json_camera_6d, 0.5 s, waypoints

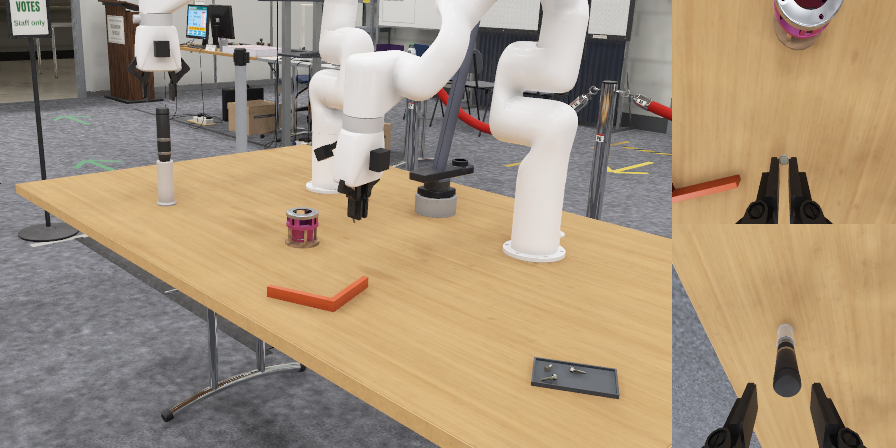R -416 -314 1805, -2 96 28, 91 -10 40, 50. L 42 -36 1453, -5 93 37, 65 -25 71, 8. Camera 510, 2 -96 -29
{"right": {"position": [-0.416, -0.314, 1.805], "rotation": [-0.412, -0.266, 0.872, 0.911, -0.100, 0.400], "gripper": 0.050}, "left": {"position": [0.042, -0.036, 1.453], "rotation": [-0.754, -0.278, 0.595, 0.655, -0.253, 0.712], "gripper": 0.008}}

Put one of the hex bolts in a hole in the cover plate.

{"right": {"position": [-0.416, -0.314, 1.805], "rotation": [-0.411, -0.266, 0.872, 0.911, -0.099, 0.400], "gripper": 0.050}, "left": {"position": [-0.018, -0.070, 1.538], "rotation": [-0.691, -0.472, 0.548, 0.701, -0.249, 0.669], "gripper": 0.000}}
